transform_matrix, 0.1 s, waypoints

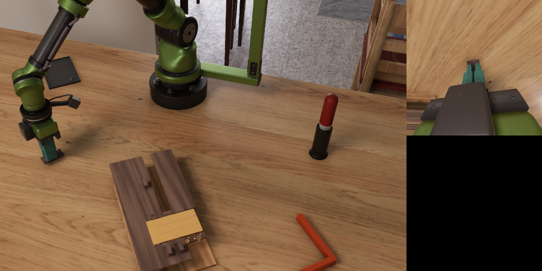R 366 -213 26, 0 0 -100, -55 -83 0, 7. Camera 1050 395 856, -70 -21 -68, -29 96 1
matrix: 0.832 -0.555 0.000 0.366 -0.555 -0.832 -0.002 -0.213 0.001 0.002 -1.000 0.026; gripper: 0.007

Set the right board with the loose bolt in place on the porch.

matrix: 0.832 -0.555 0.001 0.370 -0.555 -0.832 -0.002 -0.202 0.002 0.002 -1.000 0.040; gripper: 0.000
